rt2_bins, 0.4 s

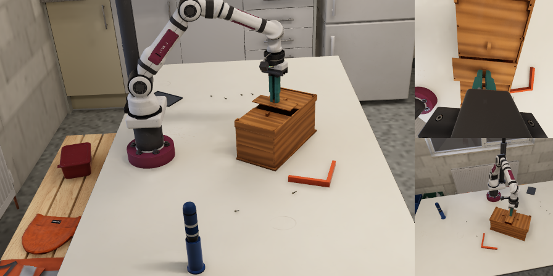R 448 49 185, 0 0 -100, 84 -55 -1, 7. Camera 363 -1603 975, -8 87 -49, 100 5 -8

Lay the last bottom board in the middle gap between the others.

0 130 126 124 128 128 128 255
